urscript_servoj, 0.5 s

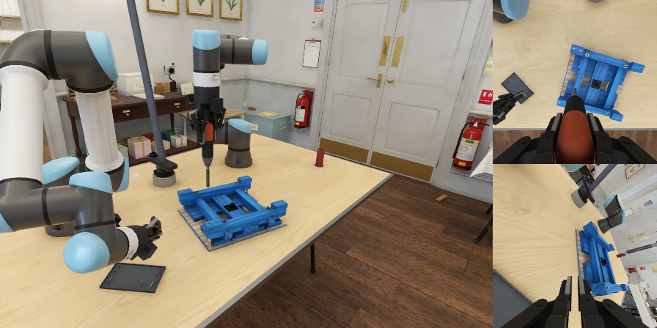R joints -26 20 113 75 60 -43, 450 -322 107, -44 77 -46, 22 59 77, 8. L joints 43 15 74 89 90 43, 407 -90 341, 0 0 -100, 0 100 0, 36. Camera 1106 -685 624, -62 69 -38, 73 68 4
servoj([-0.4469, 0.3412, 1.9643, 1.3018, 1.0430, -0.7534]) # right
rq_move(231) # right
servoj([0.7568, 0.2600, 1.2918, 1.5557, 1.5755, 0.7588]) # left
rq_move(147) # left

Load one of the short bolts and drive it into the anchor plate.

servoj([-0.3832, 0.2349, 1.9975, 1.5644, 1.2251, -1.3446]) # right
rq_move(228) # right
servoj([0.6572, 0.0958, 1.6450, 1.7454, 1.5761, 0.6588]) # left
rq_move(252) # left
